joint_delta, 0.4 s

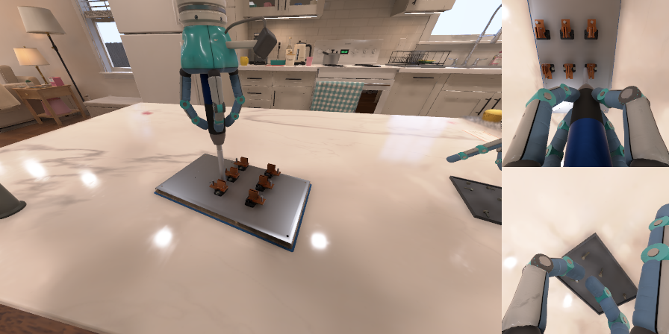R joints 40 59 -28 68 66 -92 -155, 502 -519 49, 0 0 -100, -95 32 0, 6, tips 0 -10 111, 92 0 112, 0 9 111, -96 0 108. L joints 84 38 -71 98 -91 90 -80, 445 90 165, -1 -1 -100, -91 -41 1, 24, tips 0 19 122, 18 0 122, 0 -18 122, -19 0 122. Torso joints 411. Base. Camera 166 7 262, 83 7 -56, 8 -100 0

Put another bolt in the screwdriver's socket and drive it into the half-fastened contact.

R500500500500500500500501t500500500i503500497m500500499r500500500 L495499497500494496500485t500474484i460497465m501539464r540497465 B500500500
